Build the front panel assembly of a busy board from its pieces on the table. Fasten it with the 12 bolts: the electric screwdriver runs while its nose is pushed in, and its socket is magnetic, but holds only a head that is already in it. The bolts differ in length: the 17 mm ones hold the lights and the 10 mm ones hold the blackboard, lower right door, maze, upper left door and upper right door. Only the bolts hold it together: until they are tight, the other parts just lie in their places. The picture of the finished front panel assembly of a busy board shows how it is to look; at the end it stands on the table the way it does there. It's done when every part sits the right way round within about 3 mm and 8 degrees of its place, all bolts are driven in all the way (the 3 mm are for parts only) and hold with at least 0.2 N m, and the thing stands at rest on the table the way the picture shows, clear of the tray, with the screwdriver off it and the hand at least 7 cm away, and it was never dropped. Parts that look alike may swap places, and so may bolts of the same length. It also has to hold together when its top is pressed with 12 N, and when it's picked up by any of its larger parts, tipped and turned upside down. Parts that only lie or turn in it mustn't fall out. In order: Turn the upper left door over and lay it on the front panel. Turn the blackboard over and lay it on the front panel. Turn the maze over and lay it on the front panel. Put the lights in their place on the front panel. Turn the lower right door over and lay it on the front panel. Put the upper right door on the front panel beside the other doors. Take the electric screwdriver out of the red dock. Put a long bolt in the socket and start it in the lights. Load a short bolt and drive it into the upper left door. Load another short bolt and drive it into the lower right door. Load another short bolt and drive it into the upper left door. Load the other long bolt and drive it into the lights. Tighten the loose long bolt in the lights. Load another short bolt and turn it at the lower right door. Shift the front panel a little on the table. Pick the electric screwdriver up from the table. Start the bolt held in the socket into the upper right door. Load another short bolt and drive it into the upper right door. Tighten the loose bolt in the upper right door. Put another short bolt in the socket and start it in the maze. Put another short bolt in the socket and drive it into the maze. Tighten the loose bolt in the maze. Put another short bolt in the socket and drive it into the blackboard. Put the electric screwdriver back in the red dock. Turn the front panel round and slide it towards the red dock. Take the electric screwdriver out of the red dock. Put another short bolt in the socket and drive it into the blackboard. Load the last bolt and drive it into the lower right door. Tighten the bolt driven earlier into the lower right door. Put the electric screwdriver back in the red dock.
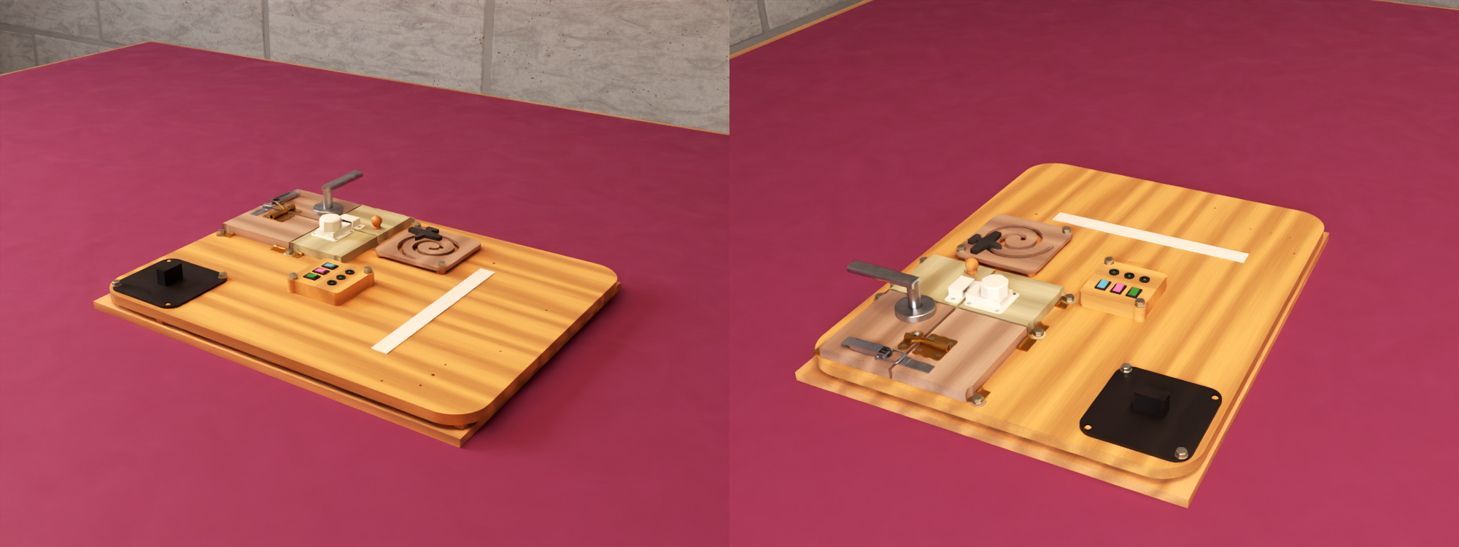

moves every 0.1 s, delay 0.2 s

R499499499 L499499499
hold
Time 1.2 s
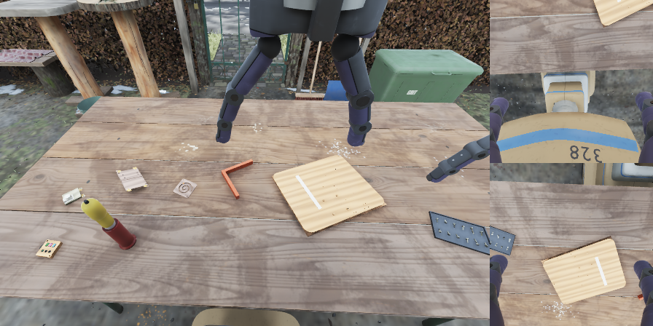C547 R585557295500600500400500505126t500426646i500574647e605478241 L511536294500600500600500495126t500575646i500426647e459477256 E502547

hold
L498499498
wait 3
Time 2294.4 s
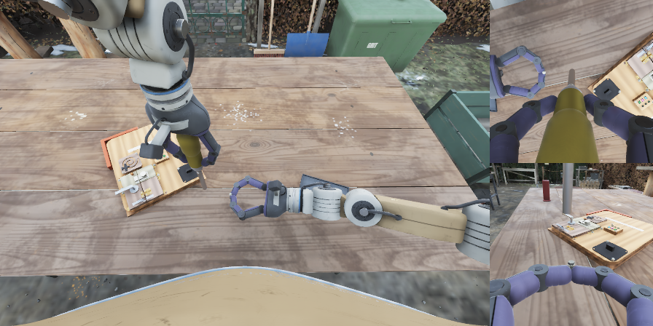C557 R488625304403518517518500598000t500493629i500506630e603589268 L475583305500600500402500520022t500519646i500480646e424495294 E500557

R495499497501501509500 L515504499
R496499498501501507500 L513506499
R496499499501501504500 L510506499
R498500499 L506504498
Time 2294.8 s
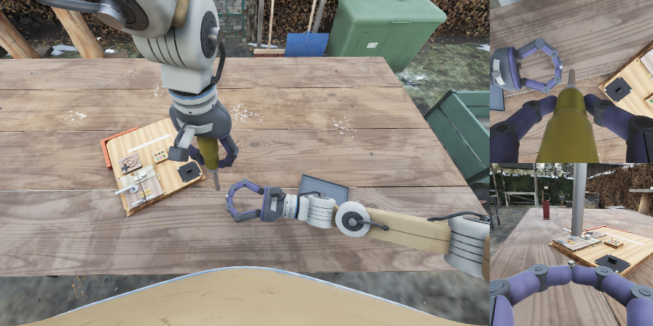C557 R486624303402504519519501598000t500493629i500506630e599593264 L482585305500600500402500520022t500519646i500480646e432497295 E500557

L503502498
L501500498
L500499499
hold
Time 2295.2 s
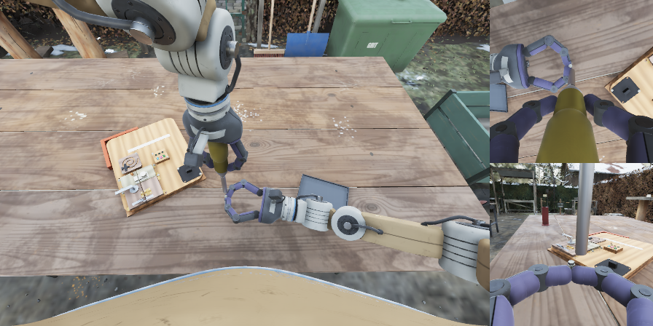C557 R485625303402500520520500598000t500493629i500506630e597595263 L486587305500600500402500520022t500519646i500480646e435499296 E500557

hold
hold
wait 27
L499498498500497500500
L499499496500490500500
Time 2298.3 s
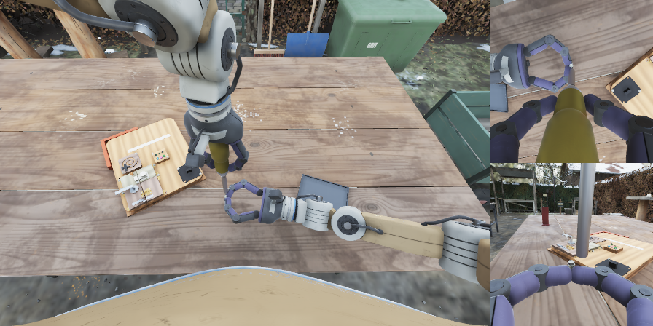C557 R485625303402500520520500598000t500493629i500506630e597595263 L486588305500600500402500520022t500519646i500480646e435499296 E500557

L499500494500485500500
L499500494500484500500
L499500495500484500500
R499498499 L499500496500484500500e500501501
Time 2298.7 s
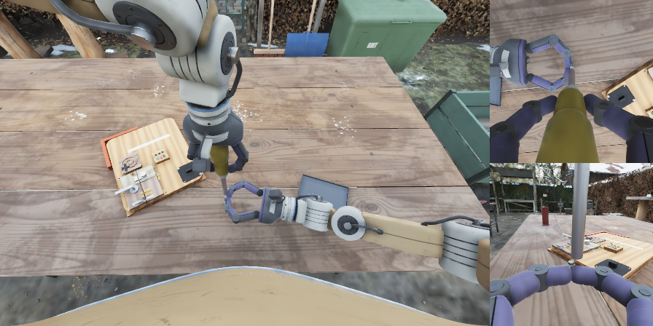C557 R485625303402500520520500598000t500493629i500506630e597595263 L486588304500600500400500504022t500519646i500480646e435500297 E500557

L499499497500484500500
L499499498500484500500
L500499499500484500500
L501499499501484500500
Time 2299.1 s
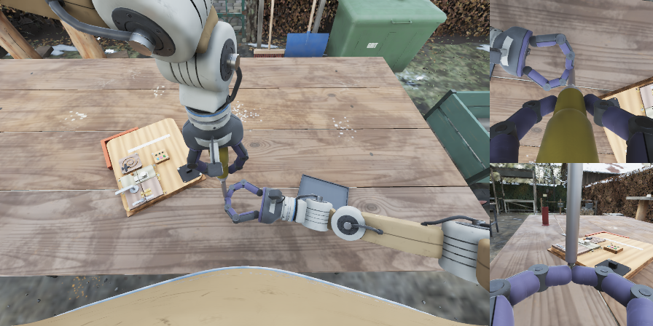C557 R485625303402500520520500598000t500493629i500506630e597595263 L486589303500600500402499480022t500519646i500480646e435501297 E500557

L500499498501487500500
hold
L499498498500498499500
L498498498
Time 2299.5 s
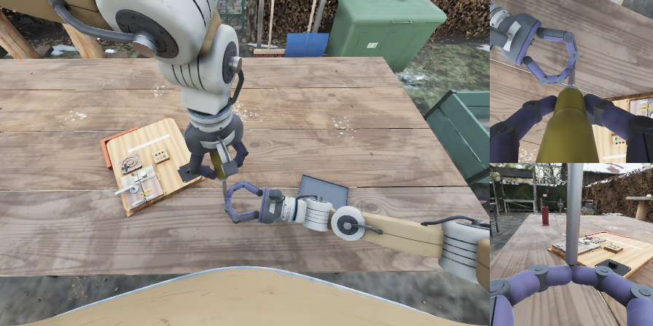C557 R485625303402500520520501598000t500493629i500506630e597595263 L486589303499600500408499461022t500519646i500480646e436502298 E500557

L498499499
hold
L499499500
hold
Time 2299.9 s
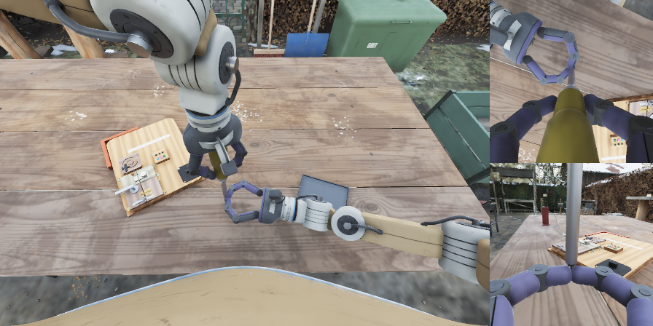C557 R485625303402500520520501598000t500493629i500506630e597595263 L486589303500600500408500460022t500519646i500480646e435503298 E500557

L500499499
hold
L500499498
hold
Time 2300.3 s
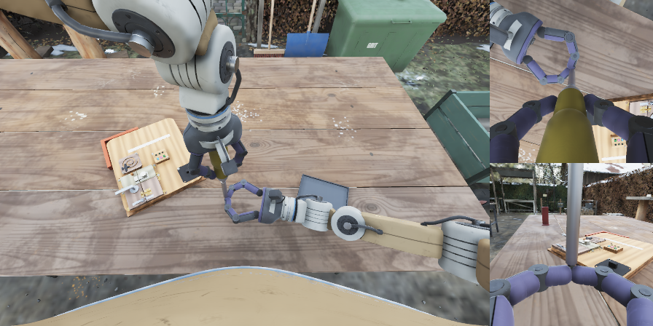C557 R485625303402500520520501598000t500493629i500506630e597595263 L486590303500600500408500460022t500519646i500480646e435503298 E500557

L499499498
L498499498
L498499499
L499499500
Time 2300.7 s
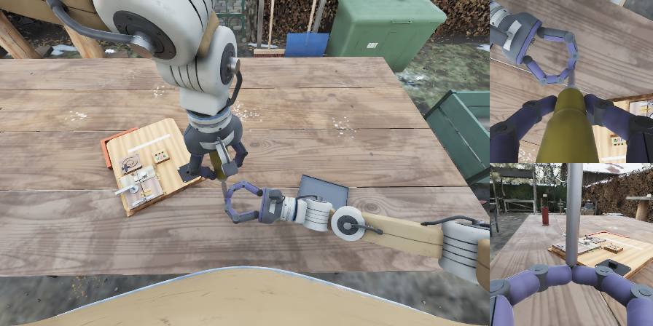C557 R485625303402500520520501598000t500493629i500506630e597595263 L486590303500600500408500460022t500519646i500480646e435503298 E500557

hold
hold
hold
L500498498
hold
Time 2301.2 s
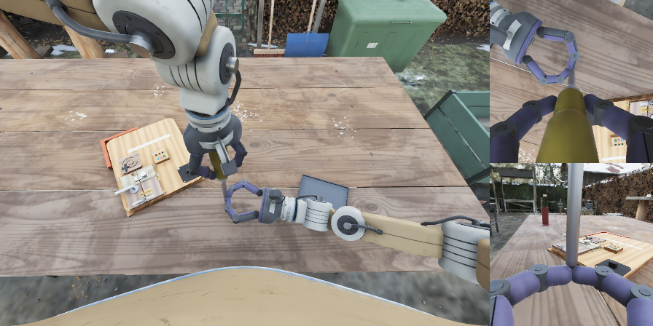C557 R485625303402500520520500598000t500493629i500506630e597595263 L486590303500600500408500460022t500519646i500480646e435503298 E500557

hold
hold
hold
L499499499500502500500
L499498499500508500500
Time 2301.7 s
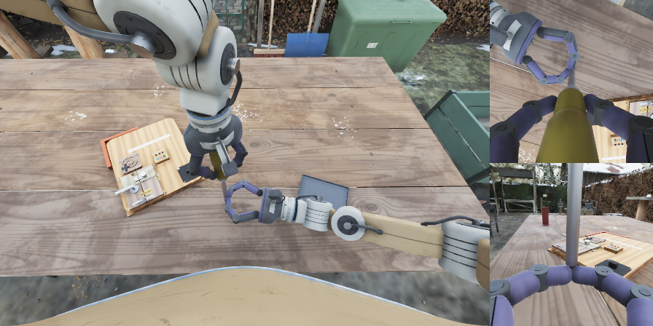C557 R485625303402500520520500598000t500493629i500506630e597595263 L486590303500600500408500460022t500519646i500480646e435503298 E500557

L498498499500515500500
L498498499500518500500
L499498499500518500500
L499498499500518500500e501495497
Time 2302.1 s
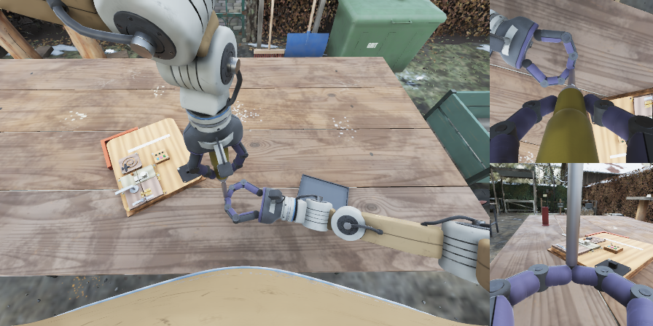C557 R485625303402500520520500598000t500493629i500506630e597595263 L486590303500600500404500471022t500519646i500480646e435503298 E500557

L499498498500517500500
L499498498500518500500
L499499499500518500500
L499499499500518500500
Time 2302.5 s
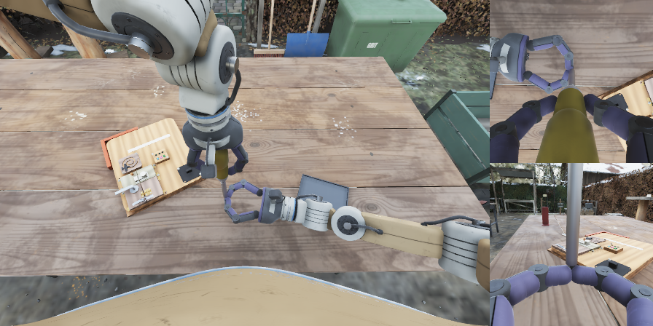C557 R485625303402500520520500598000t500493629i500506630e597595263 L486590303500600500400500497022t500519646i500480646e435501297 E500557

L500498499500517500500
L500498499500518500500
L500498499500518500500
L499498499500517500500
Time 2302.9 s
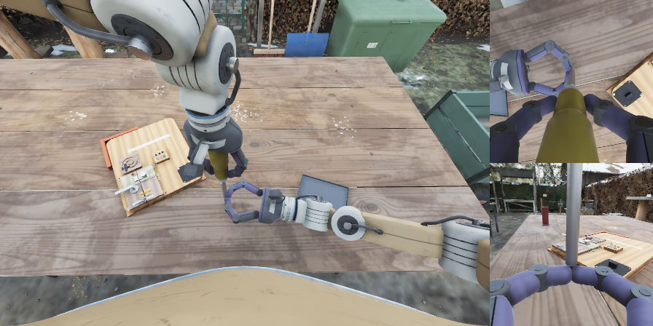C557 R485625303402500520520501598000t500493629i500506630e597595263 L486590303500600500402500521022t500519646i500480646e435500297 E500557

L499498499500517500500
L499498499500518499500
L499498499500518499500e500496497
L499498499500517500500
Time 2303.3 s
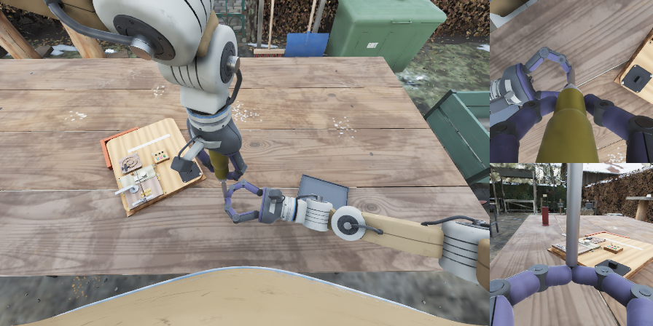C557 R485625303402500520520500598000t500493629i500506630e597595263 L486590303500600500411500546022t500519646i500480646e436499296 E500557

L499498498500517500500
L499498498500518499500
L499499499500515499500
L500499499500501500500
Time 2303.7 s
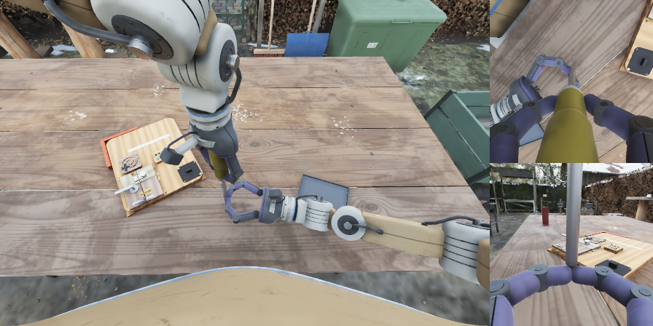C557 R485624303402500520520500598000t500493629i500506630e597595263 L486589303500600499429500570022t500519646i500480646e436497295 E500557

L500498498500488500500
L500498498500483500500
L499499499500482499500
L499499499500482499500
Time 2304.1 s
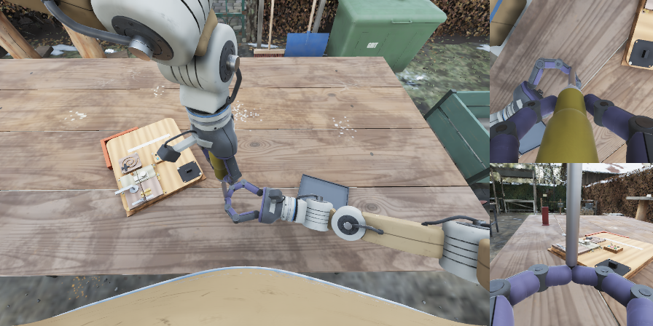C557 R485624303402500520520500598000t500493629i500506630e597595263 L486589303500600500432500573022t500519646i500480646e436497295 E500557

L499498499500482500500
Ri500494497 L500498499500482500500e501501501
L500499499500482500500
L499499499500482500500
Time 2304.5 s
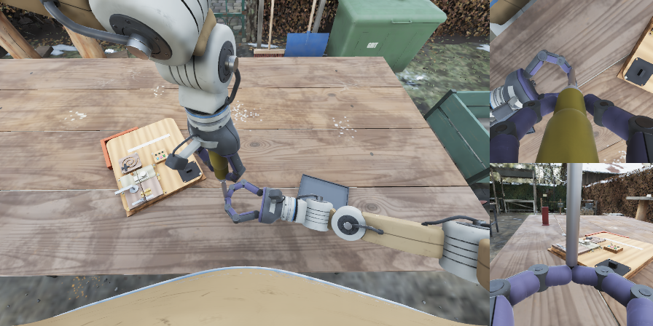C557 R485624303402500520520501598000t500493629i500506630e597595263 L486589303500600500415500552022t500519646i500480646e435499296 E500557

L498498499500482499500
L498498499500482499500
Rt500504497 L499498498500482500500
L500498498500483500500
